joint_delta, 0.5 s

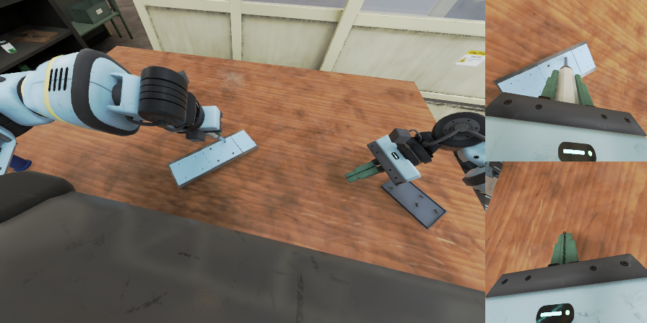R joints 94 59 -70 98 -65 79 -82, 464 -239 835, -24 59 -77, 91 41 3, 2. L joints 114 50 -86 131 -122 84 92, 488 173 897, 49 -7 -87, 13 -98 15, 30. Torso joints 360. Base. Camera 197 15 1246, 51 12 -85, 22 -97 0

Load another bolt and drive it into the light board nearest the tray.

R456358505439580416514498 L590412556436710596504485 T499 B500500500
